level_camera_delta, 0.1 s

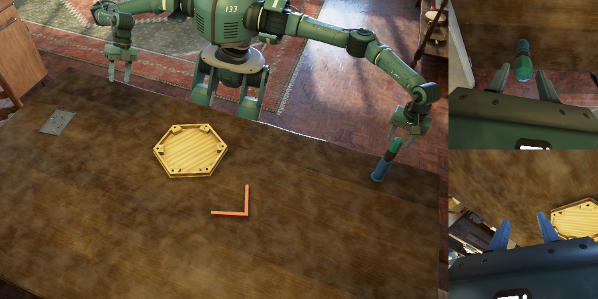R -401 846 1064, -19 87 -46, 75 43 50, 50. L 601 893 791, 0 100 0, -84 0 55, 50. Base. Camera 1111, 0 77 64, 100 0 0

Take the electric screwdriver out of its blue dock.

L500529500500500500500
